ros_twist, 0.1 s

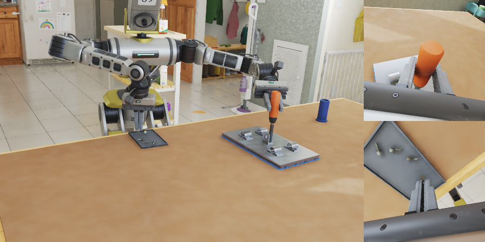R 460 -116 797, -8 4 -100, -38 -92 0, 3. L 676 295 910, 87 -31 -39, -34 -94 0, 30. Base. Camera 1709 -435 1285, -88 34 -34, 34 94 4

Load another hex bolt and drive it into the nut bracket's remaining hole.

right_twist: {linear: {x: 0.000, y: 0.000, z: 0.000}, angular: {x: 0.00, y: 0.00, z: 0.00}}
right_gripper: {position: 0.000}
left_twist: {linear: {x: 0.000, y: 0.000, z: 0.000}, angular: {x: 0.00, y: 0.00, z: 0.00}}
left_gripper: {position: 0.020}
cmd_vel: {linear: {x: 0.000, y: 0.000}, angular: {z: 0.00}}
